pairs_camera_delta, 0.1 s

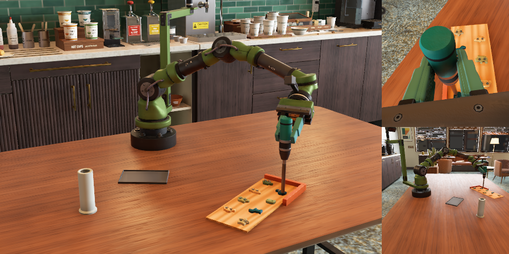R 259 25 1332, -39 72 -57, -89 -13 45, 32. Camera 605, 0 -95 -30

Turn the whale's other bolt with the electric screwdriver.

position x=+1 y=-1 z=+0 rotation rx=+0.0 ry=+0.0 rz=-0.1 grip=-32
